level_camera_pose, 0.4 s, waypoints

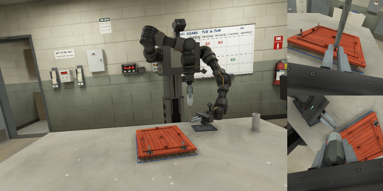R 273 152 822, 0 100 0, -27 0 -96, 34. L 281 329 824, -95 7 -30, -30 0 95, 10. Base. Camera 428, -1 16 99, 100 9 0
R568538455500600500473500404034 L570582456405507470470500595010 B500500500

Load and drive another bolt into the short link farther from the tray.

R568537455500600500473500404024 L572582457405507470470500595008
